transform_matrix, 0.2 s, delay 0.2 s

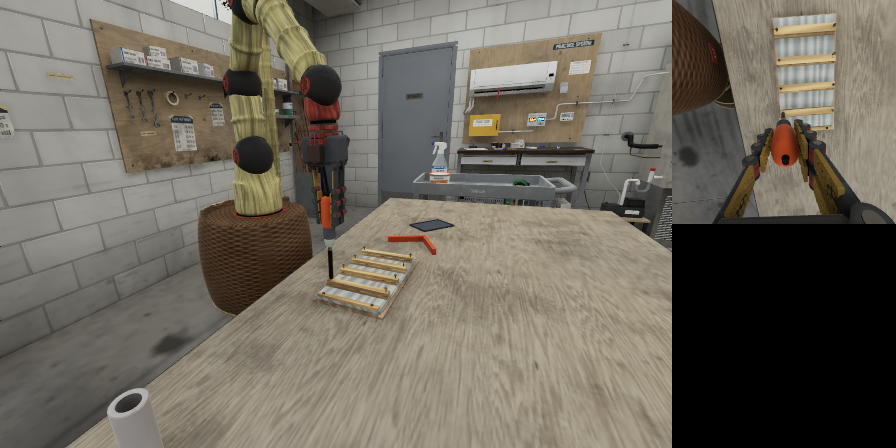R 406 -211 952, 2 0 -100, 100 -8 2, 34. Base. Camera 712 -817 1141, -41 86 -29, 91 42 -3
matrix: 0.083 0.996 0.016 0.406 0.997 -0.083 -0.002 -0.211 -0.001 0.016 -1.000 0.952; gripper: 0.034
base: 0.000 0.000 0.000

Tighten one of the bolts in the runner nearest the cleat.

matrix: 0.083 0.996 0.017 0.405 0.997 -0.083 -0.001 -0.210 0.000 0.017 -1.000 0.949; gripper: 0.024
